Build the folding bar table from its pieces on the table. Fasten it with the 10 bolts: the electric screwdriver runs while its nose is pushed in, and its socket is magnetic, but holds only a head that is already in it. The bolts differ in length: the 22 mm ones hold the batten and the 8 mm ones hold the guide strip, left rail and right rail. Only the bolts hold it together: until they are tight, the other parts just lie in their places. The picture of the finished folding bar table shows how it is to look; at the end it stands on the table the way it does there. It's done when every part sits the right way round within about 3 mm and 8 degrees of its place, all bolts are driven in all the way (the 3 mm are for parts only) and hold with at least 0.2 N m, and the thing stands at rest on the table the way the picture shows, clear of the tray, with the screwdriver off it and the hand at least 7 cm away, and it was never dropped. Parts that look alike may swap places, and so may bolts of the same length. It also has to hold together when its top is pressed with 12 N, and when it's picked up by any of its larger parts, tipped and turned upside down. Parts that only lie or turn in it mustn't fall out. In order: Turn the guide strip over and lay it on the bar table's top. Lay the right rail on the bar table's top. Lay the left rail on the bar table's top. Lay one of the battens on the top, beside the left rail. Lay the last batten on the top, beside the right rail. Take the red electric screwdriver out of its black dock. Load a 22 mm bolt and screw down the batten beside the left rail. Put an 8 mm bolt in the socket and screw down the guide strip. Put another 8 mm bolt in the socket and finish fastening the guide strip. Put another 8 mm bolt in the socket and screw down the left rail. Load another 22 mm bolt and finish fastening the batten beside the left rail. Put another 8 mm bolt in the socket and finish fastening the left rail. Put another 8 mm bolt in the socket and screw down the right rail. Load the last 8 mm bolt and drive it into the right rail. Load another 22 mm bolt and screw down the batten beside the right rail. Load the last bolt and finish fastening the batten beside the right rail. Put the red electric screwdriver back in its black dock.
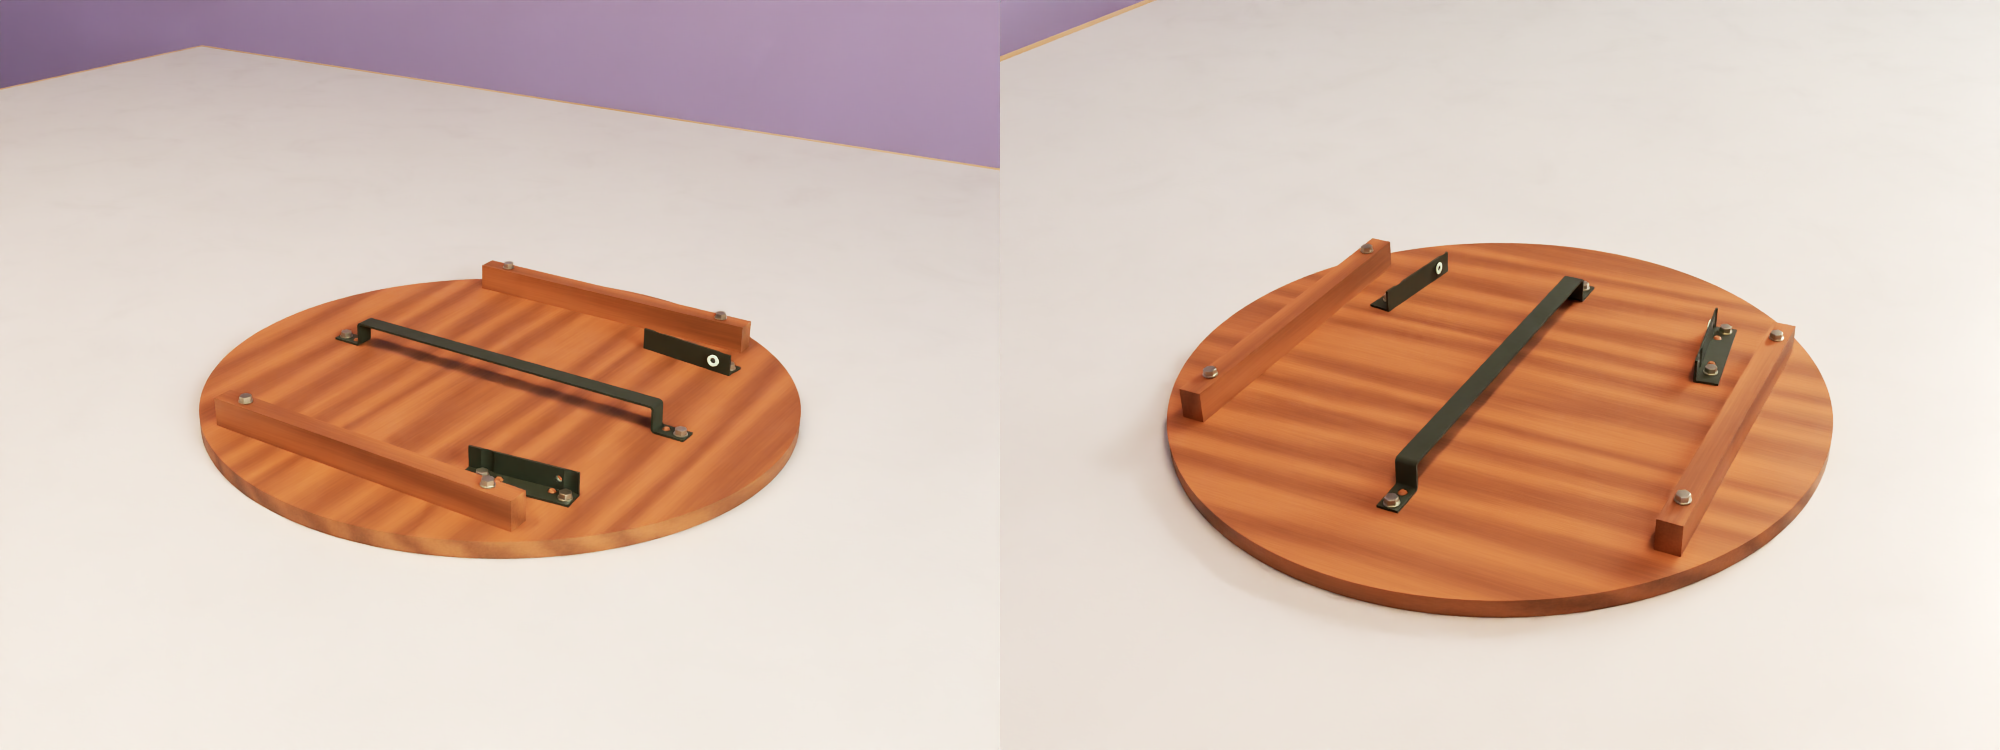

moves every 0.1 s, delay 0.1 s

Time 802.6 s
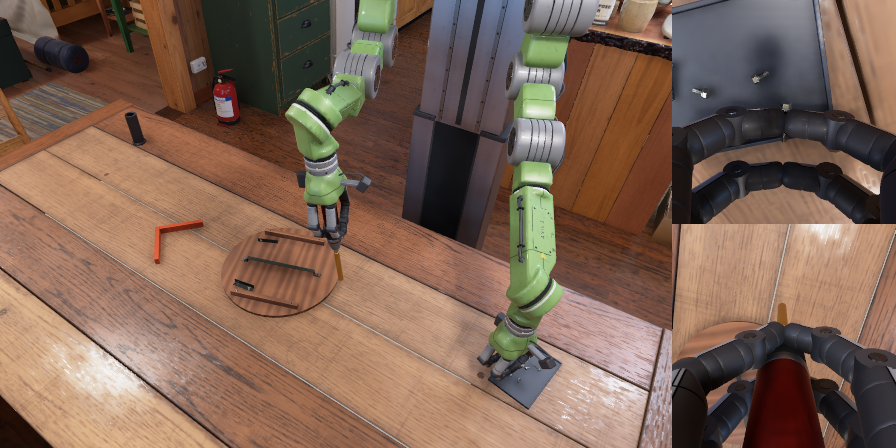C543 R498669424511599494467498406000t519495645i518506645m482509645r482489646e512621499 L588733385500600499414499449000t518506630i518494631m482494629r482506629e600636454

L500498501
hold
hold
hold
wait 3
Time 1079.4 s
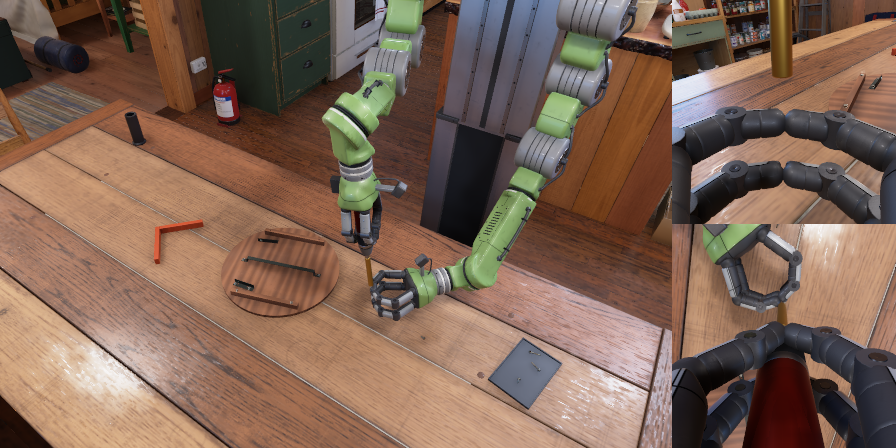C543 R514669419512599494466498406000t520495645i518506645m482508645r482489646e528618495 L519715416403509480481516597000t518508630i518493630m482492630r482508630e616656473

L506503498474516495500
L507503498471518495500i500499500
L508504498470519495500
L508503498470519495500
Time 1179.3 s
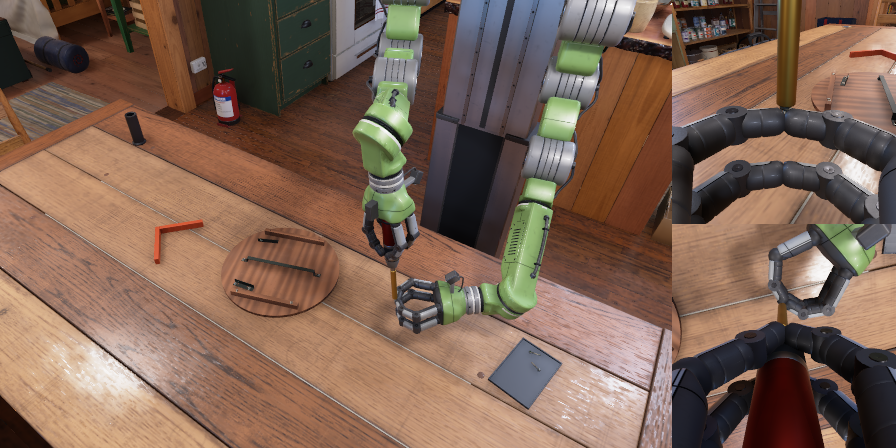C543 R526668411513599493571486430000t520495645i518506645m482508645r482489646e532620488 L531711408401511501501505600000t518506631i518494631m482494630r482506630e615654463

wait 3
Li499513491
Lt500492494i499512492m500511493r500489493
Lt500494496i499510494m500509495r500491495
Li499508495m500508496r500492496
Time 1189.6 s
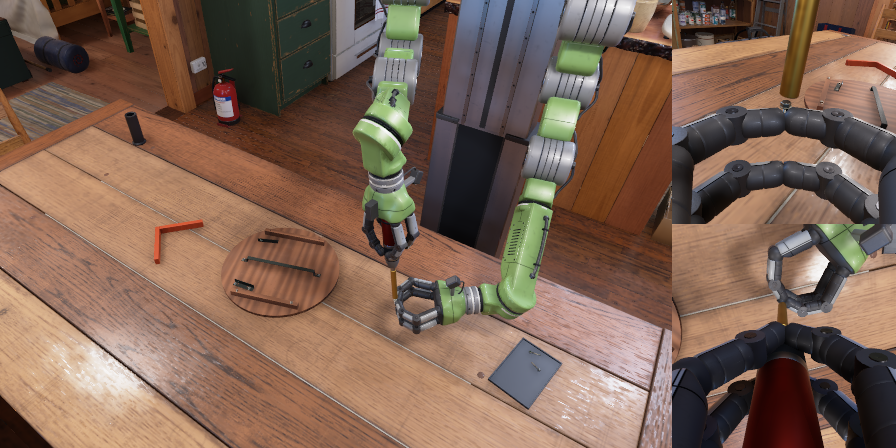C543 R526668411513599493570486430000t520495645i518506645m482508645r482489646e532620488 L531711409401511500499488599000t519506631i518494631m482494630r482506630e615654463

L500497501i501513491
L500497501i501513491
L500497501i501513491
L500497501i501513491
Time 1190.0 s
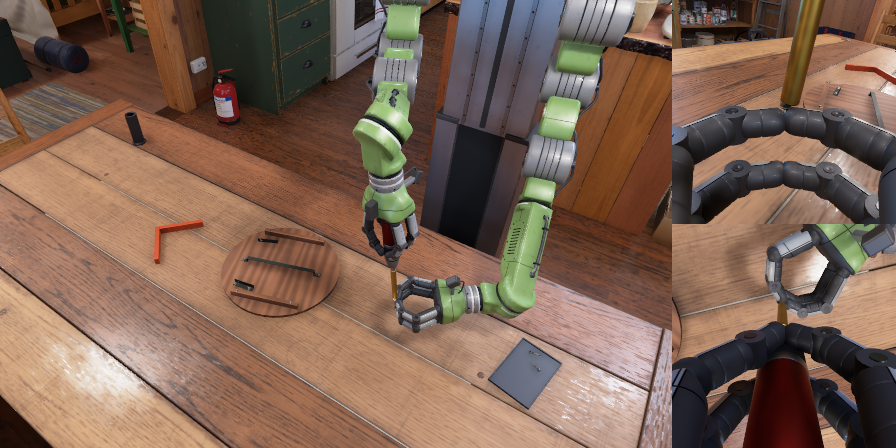C543 R526668411513599493570486430000t520495645i518506645m482508645r482489646e532620488 L531711409401510500499487599000t519506631i518494631m482494630r482506630e615654463

L500497501i501513491
Li501513491
L500498502i501513491
Li501513491
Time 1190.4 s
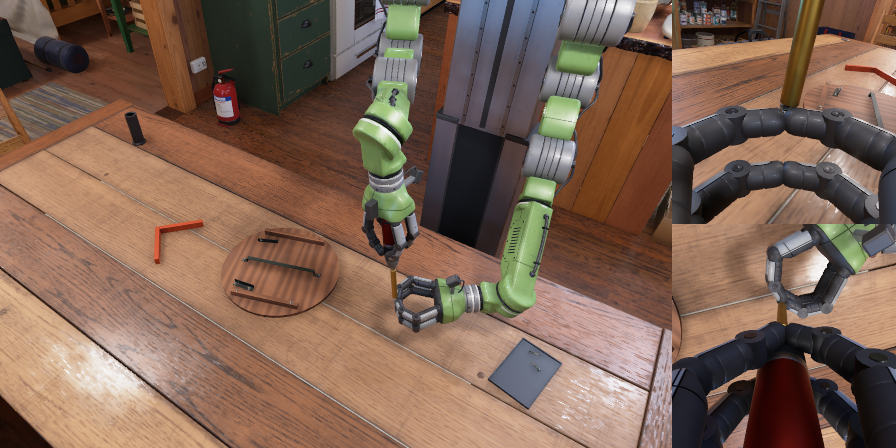C543 R526668411513599493570486430000t520495645i518506645m482508645r482489646e532620488 L531710409400510500499487599000t519506631i518494631m482494630r482506630e615653464

Li502513491
L500498503i502513491
Li502513491
Li502513491
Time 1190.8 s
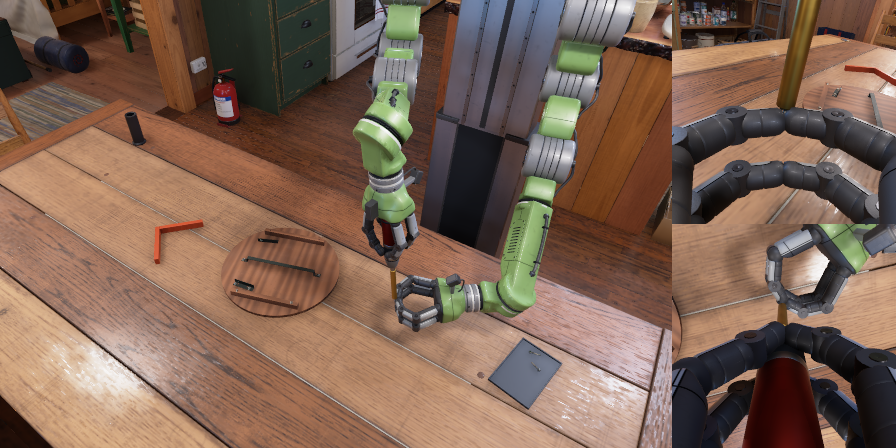C543 R526668411512599493570486430000t520495645i518507645m482508645r482489646e532620488 L531710409400510500499488599000t519506631i518494631m482494630r482506630e615653464

L500499502499500500500i502513491
L500499502498501500500i502513491
L500499501495501500500i502513491
L500499499492501500500i502513491
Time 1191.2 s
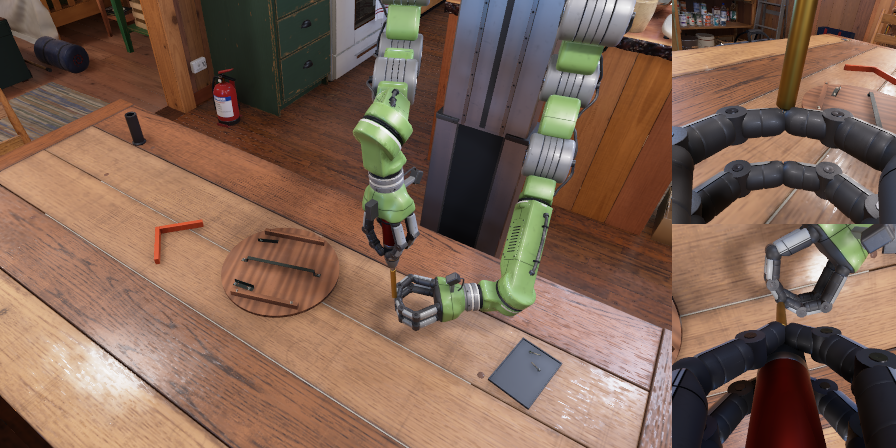C543 R526668411513599493570486430000t520495645i518507645m482508645r482489646e532620488 L531710410400510501500489599000t519506631i518494631m482494630r482506630e615654465

L500499498489501500500i502513491
L500499497489501500500i502513491
L500499498492501500500i502513491
Li502513491
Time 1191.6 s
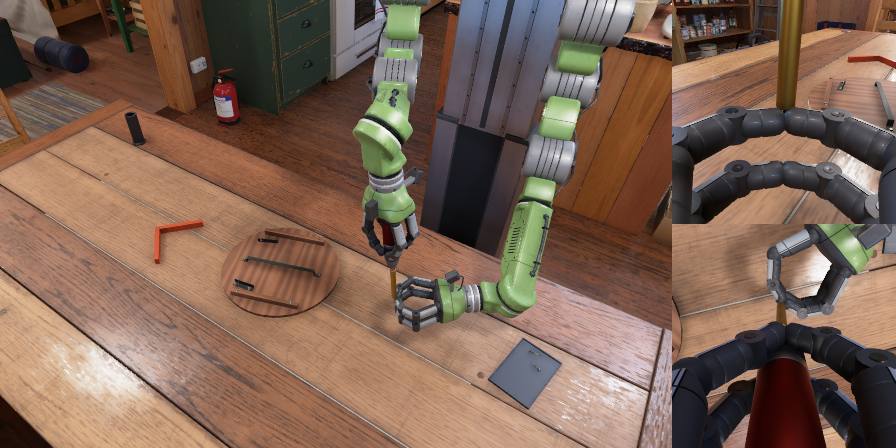C543 R526668411513599493570486430000t520495645i518507645m482508645r482489646e532620488 L531710408400510501501502600000t519506631i518494631m482494630r482506630e615654464

Li502513491
Li502513491
Li502513491
Li502513491
Lt499491493i502513491
Li502513491
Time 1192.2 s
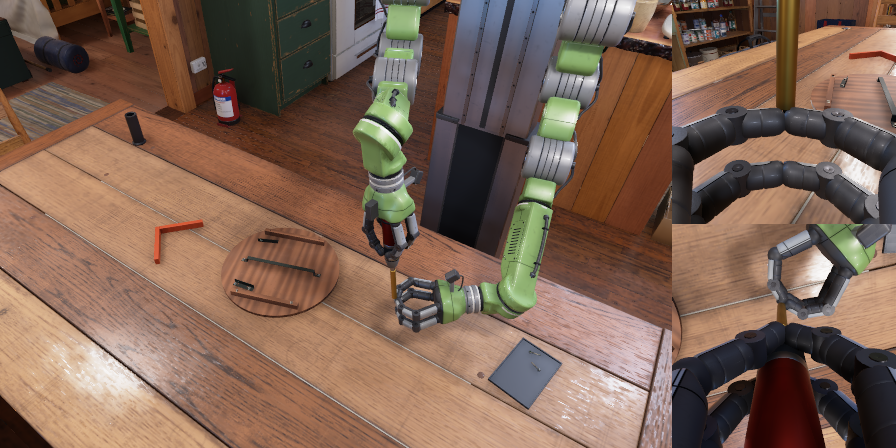C543 R526668411512599493570486430000t520495645i518507645m482508645r482489646e532620488 L531710408401510501501505600000t519506631i518494631m482494630r482506630e615654464

Li502513491
Li502513491
R500499501500503500500 Li502513491
R500499501501515499500 Lt501492495i500512493
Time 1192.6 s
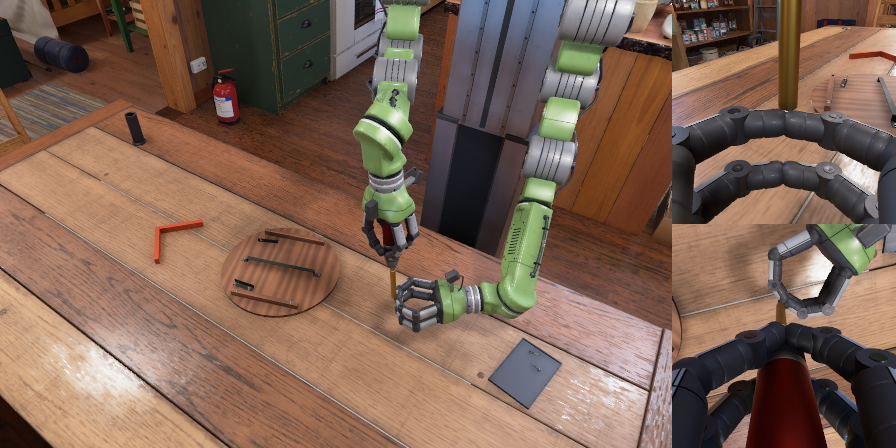C543 R526668411512599493569486429000t520495645i518507645m482508645r482489646e532620488 L531710408401510501501505600000t518505630i518495630m482494630r482506630e615654464

R500498502503528498500
R500499502505536498500
R501499501504536498500
R500498501503529498500
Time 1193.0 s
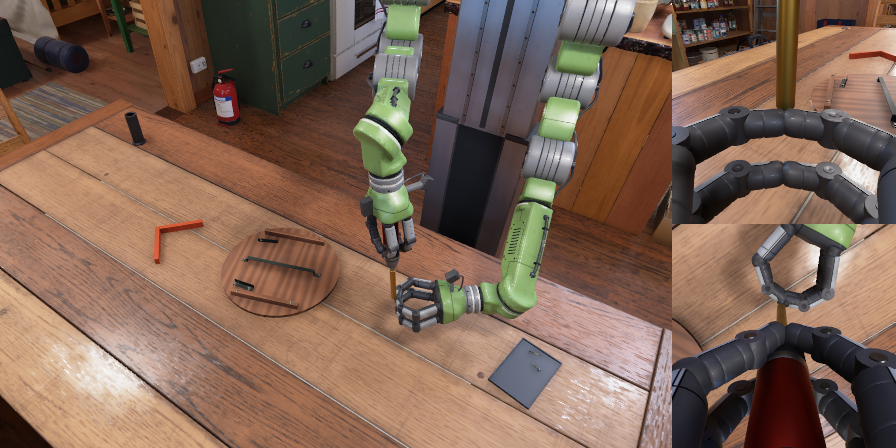C543 R526668411512599493537489408000t520495645i518507645m482508645r482489646e532618489 L531710408401510501501505600000t518504630i518495630m482494630r482506630e615654464

R500499502502516499500
R500498502499493500500e499504498
R501498502496472501500 Le499497498
R500499502495457502500
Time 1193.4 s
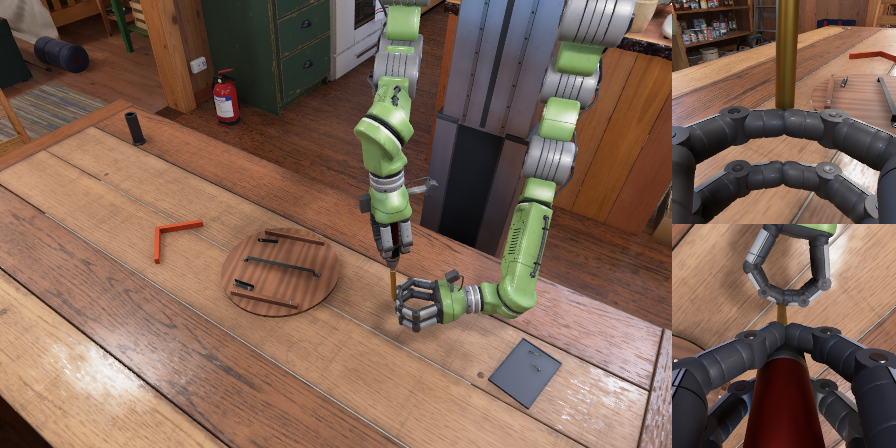C543 R526668411512599493535489407000t520495645i518507645m482508645r482489646e532618489 L531710408401510501501505600000t519504630i518495630m482494630r482506630e615654464

R500498501494450503500
R501500502494448503500
R501498502494449502500
R501499502495454502500e499510495
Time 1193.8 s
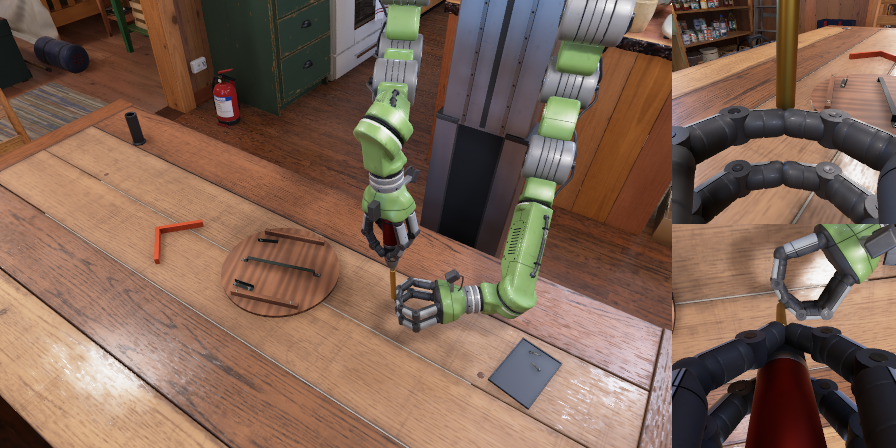C543 R526668411513599493583486446000t520495645i518507645m482508645r482489646e532620489 L531710408401510501501505600000t519504630i518495630m482494630r482506630e615654463

R500499501496463502500 Le500499500
R500498501498485501500
R500497501500508499500 L500498501500500500500
R500500502503526498500
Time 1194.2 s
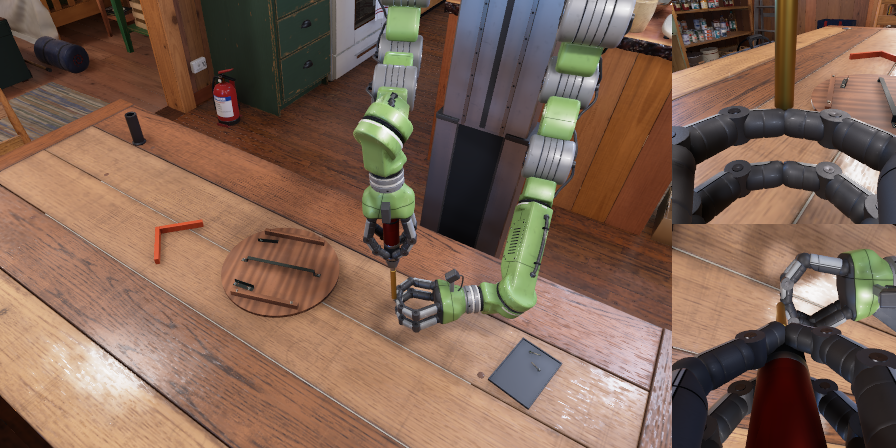C543 R526668410513599493597486482000t520495645i518507645m482508645r482489646e532623487 L531710408401510501501505600000t519504630i518495630m482494630r482506630e615653463

R500499502504534498500
R500499501505537498500
R500499501504533498500
R500498501502520499500
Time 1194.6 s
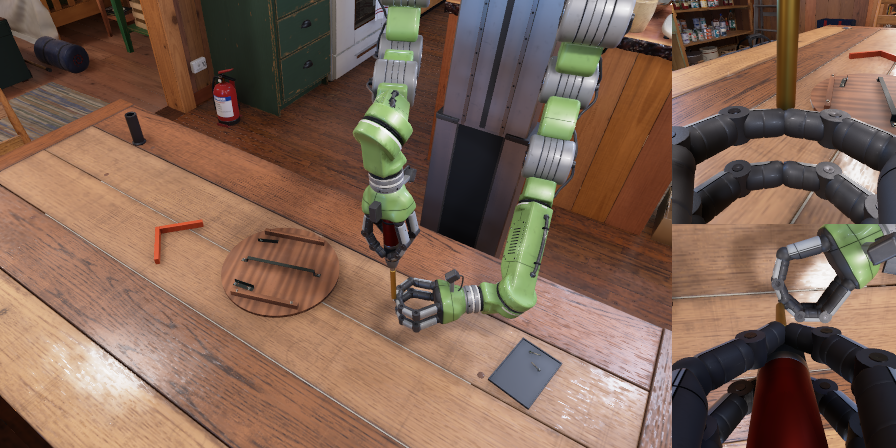C543 R526668411513599493574486435000t520495645i518507645m482508645r482489646e532620488 L531710408401510501501505600000t519504630i518495630m482494630r482506630e615653463

hold
hold
hold
hold
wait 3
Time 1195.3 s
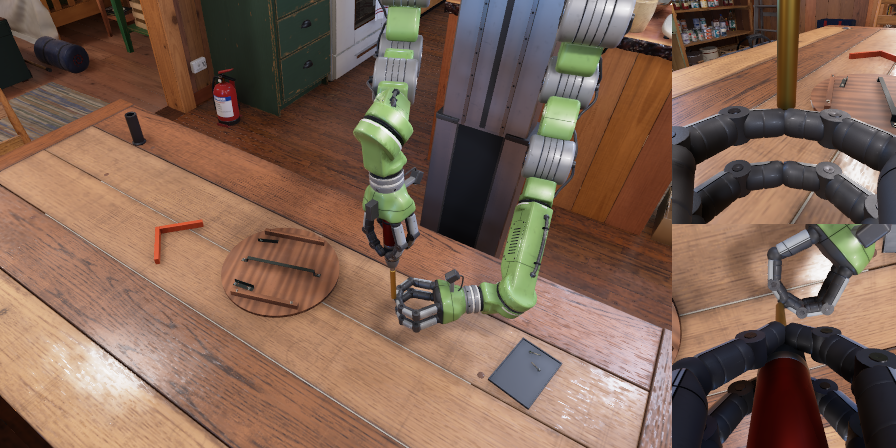C543 R526668411512599493570486430000t520495645i518507645m482508645r482489646e532620489 L531710408401510501501505600000t519505630i518495630m482494630r482506630e615653463

Lt500493496i500510494m500511493r500489493
Lt500495497i500509495m500509495r500491495
Li500507496m500508495r500492495
Lt500496497i500506496m500507496r500493496
Lt500497498i500506497m500506497r500494497
L500500501i500505497
L500501501m500505497r500495497
L501503501i500505498
L501505501t500497498i500504498
R500498502 L501506501
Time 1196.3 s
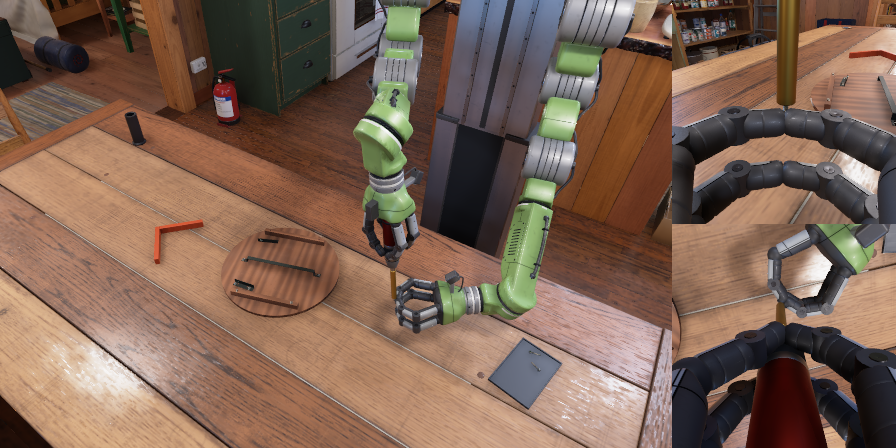C543 R526668411512599493570486430000t520495645i518507645m482508645r482489646e532620489 L531711408401510501501505600000t519505630i518495630m482494631r482506631e615654463

L500506501
L501505501
L501503501
hold
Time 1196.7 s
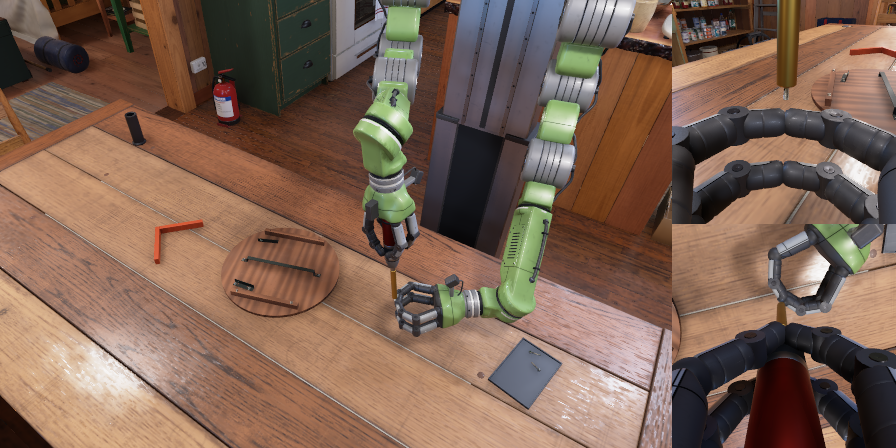C543 R526668411513599493570486430000t520495645i518507645m482508645r482489646e532620489 L531714408401510501501505600000t519505630i518495630m482494631r482506631e614654461

L500500501m500505498
Lr500495498
hold
Lm500505497
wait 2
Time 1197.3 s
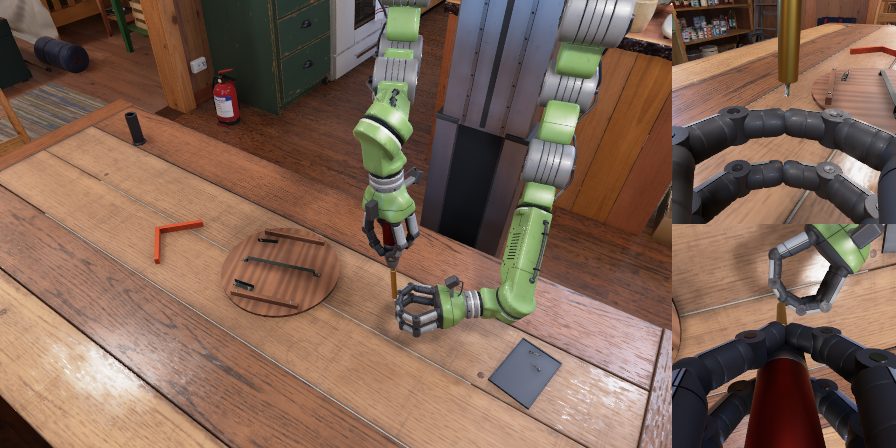C543 R526668411513599493570486430000t520495645i518507645m482508645r482489646e532620489 L531714408401510501501505600000t519505630i518495630m482494631r482506631e614654461

hold
hold
hold
hold
hold
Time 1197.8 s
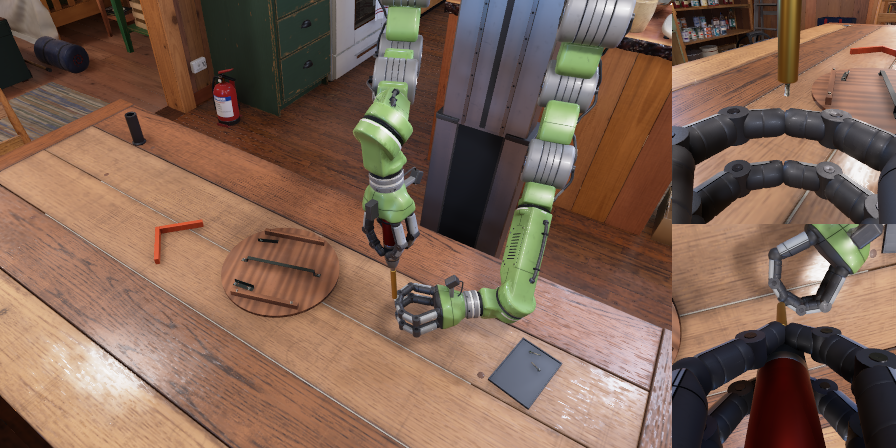C543 R526668411513599493570486430000t520495645i518507645m482508645r482489646e532620489 L531714408401510501501505600000t519505630i518495630m482494631r482506631e614654461

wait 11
R499499503 L501499501t500498498i500503498m500504497r500496497
R496500507500498500500 L502499500t500501499i500500499m500500498r500500498
R490501512500496501500 L503498499t500504500i500496500m500497499r500503499
R484503518500495501500 L505497498t500505500i500495500m500496500r500504500
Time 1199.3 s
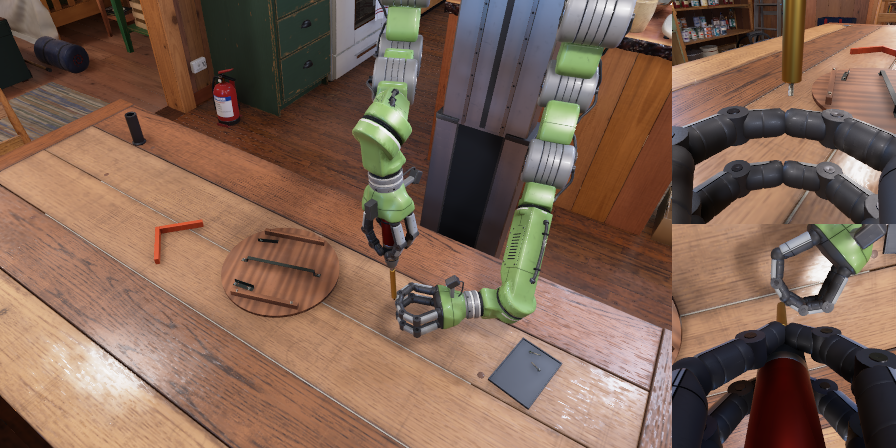C543 R525669412513599493572486432000t520495645i518507645m482508645r482489646e531620490 L532714407401510501501505600000t519506630i518494630m482493630r482507630e614654461

R479505525500492501500 L508496497i500496501
R473507532500490502500e494515521 L510495495
R469508536499489502500 L511495494e502497496
R467510539500488502500 L512494493
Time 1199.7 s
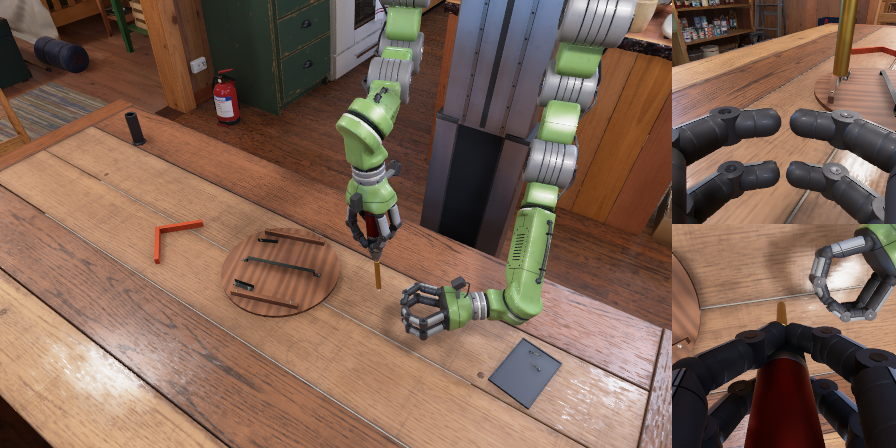C543 R515672423511599494580488441000t520495645i518507645m482508645r482489646e529626499 L535713405401510501501505600005t519511630i518490631m482490630r482510630e615654461

R466509539500487503500 L512494492
R466511539500487503500 L512495492
R466510538500488503500 L512495493
R466510539500488502500 L513495492
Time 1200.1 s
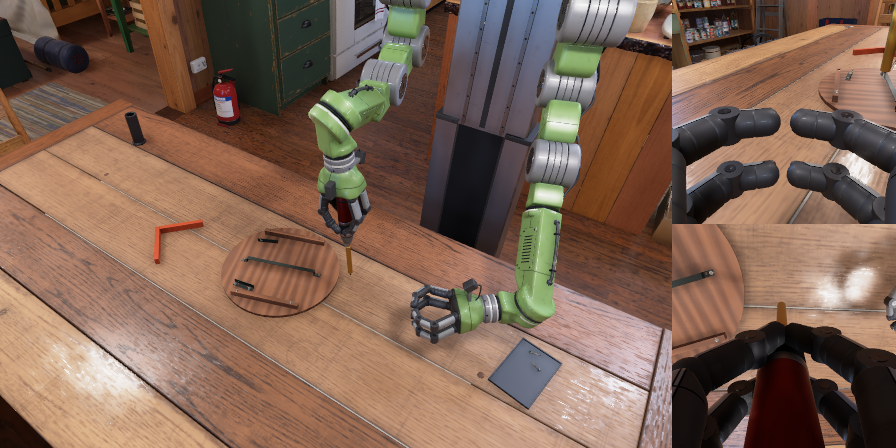C543 R502675436509599494588489454000t520495645i518507645m482508645r482489646e528630507 L540711402401510501501505600005t519511630i518490631m482490630r482510631e616653459

R466510539500487502500 L513495493
R466510538500487503500 L512494492
R466510538501488503500 L512494492
R467510538501488503500 L512494492
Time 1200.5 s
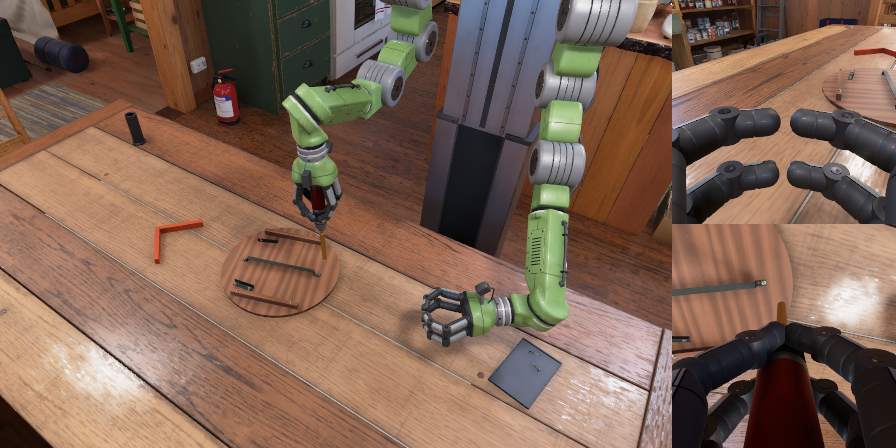C543 R486681453506600495596493473000t520495645i518507645m482508645r482489646e526636517 L546709398401510501501505600005t519511630i518490631m482490630r482510631e618652457

R467510538500488503500e496516512 L513494492
R466509538500488503500 L512494493e503497494
R466509539500488503500 L513495493
R467508538500488503500 L512494493
